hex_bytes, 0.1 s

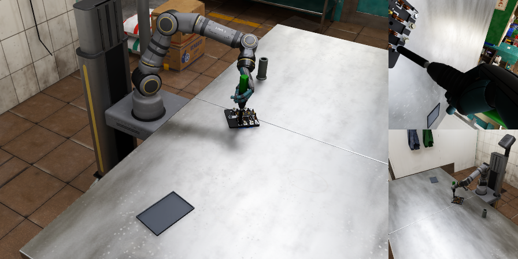R 153 812 1235, -69 55 -48, 66 21 -72, 0, tips 12 46 100, 18 48 101, 4 31 101. Base. Camera 949, 1 61 79, 100 -1 0

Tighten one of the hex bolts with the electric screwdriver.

800800800800800800FFF8008008008008008007F37FE7F3800800800
